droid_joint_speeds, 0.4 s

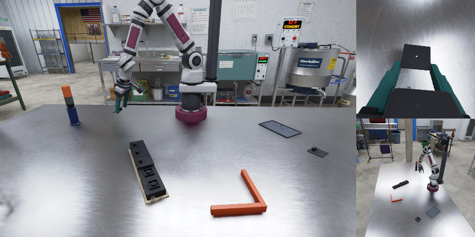R joints 61 29 128 -70 31 94, 79 -348 832, -28 -32 -90, -93 31 18, 50. Camera 896 -5 1137, -91 -7 -40, -7 100 -1

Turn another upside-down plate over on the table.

[0.04, 0.09, -0.48, 1.60, 0.60, -1.87, 0.40]
